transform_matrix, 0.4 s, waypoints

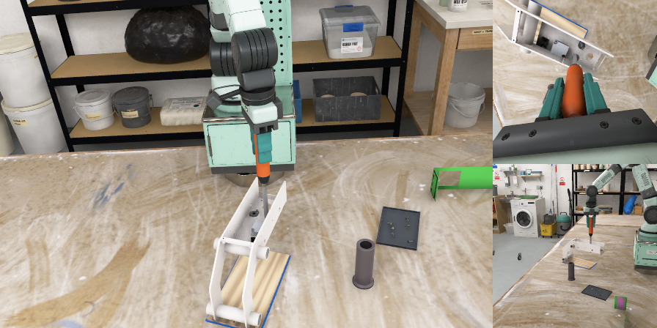R 396 46 1064, 0 0 -100, -95 -31 0, 29. Camera 1247 88 1579, -84 -8 -54, -4 100 -8
matrix: 0.312 -0.950 -0.002 0.396 -0.950 -0.312 0.004 0.046 -0.004 0.001 -1.000 1.064; gripper: 0.029

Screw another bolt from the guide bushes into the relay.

matrix: 0.472 -0.882 -0.003 0.396 -0.882 -0.472 0.004 0.046 -0.004 0.001 -1.000 1.065; gripper: 0.000
